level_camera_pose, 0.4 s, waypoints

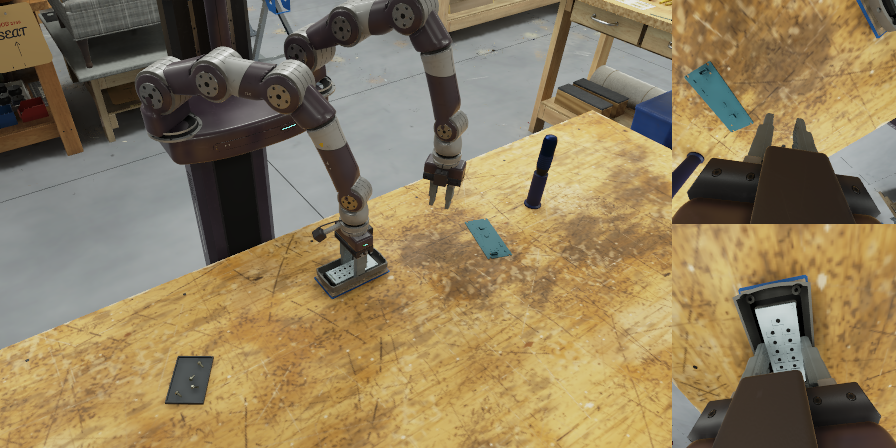R 37 976 990, -1 100 0, 54 0 -84, 46. L 266 895 1145, 0 100 0, -92 0 39, 30. Base. Camera 1767, 0 65 76, 100 0 0
R509744497499600500554500416046 L566724536500600500408500539030 B500500500

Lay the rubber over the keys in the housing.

R509744497499600500554500416062 L567724536
